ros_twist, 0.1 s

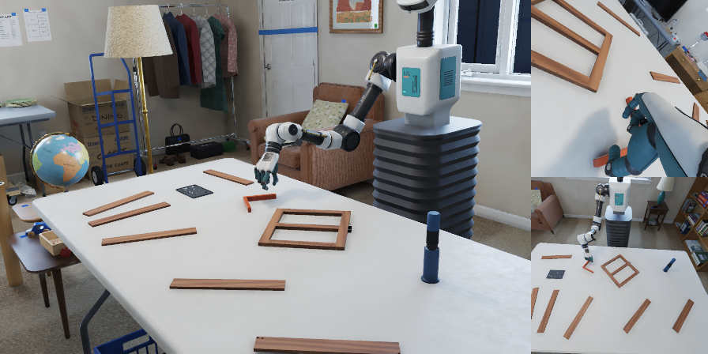R 571 -258 55, 0 0 -100, 89 45 0, 31, tips 16 15 107, 16 79 108, 6 43 74, -10 40 66, -21 39 59. Base. Camera 1699 1312 692, -55 -78 -29, -81 59 -4

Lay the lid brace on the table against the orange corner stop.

twist: {linear: {x: -0.001, y: -0.004, z: 0.000}, angular: {x: 0.00, y: 0.00, z: 0.00}}
gripper: {position: 0.031}
thumb: {thumb_x: 0.000, thumb_y: 0.000, thumb_z: 0.000}
index: {index_x: 0.000, index_y: 0.000, index_z: 0.000}
middle: {middle_x: 0.000, middle_y: 0.000, middle_z: 0.000}
ring: {ring_x: 0.000, ring_y: 0.000, ring_z: 0.000}
little: {little_x: 0.000, little_y: 0.000, little_z: 0.000}
cmd_vel: {linear: {x: 0.001, y: 0.005}, angular: {z: 0.01}}
